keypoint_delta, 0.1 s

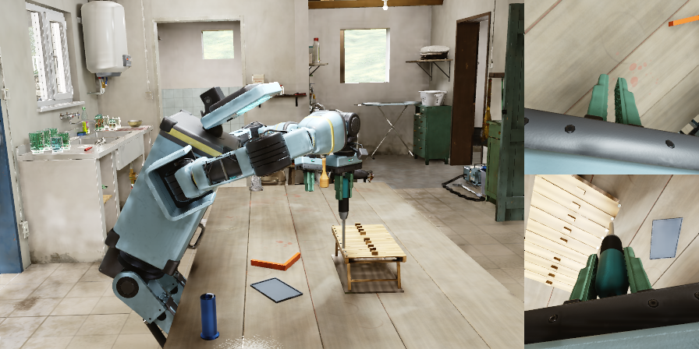R 231 362 1437, -1 100 -1, -76 -1 -65, 31. L 174 457 1933, 0 94 -34, -77 -22 -59, 10. Base. Camera 1416, -1 20 98, 100 3 0

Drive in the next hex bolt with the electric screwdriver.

R503499493477501480524501520 L500500500500499500500499500
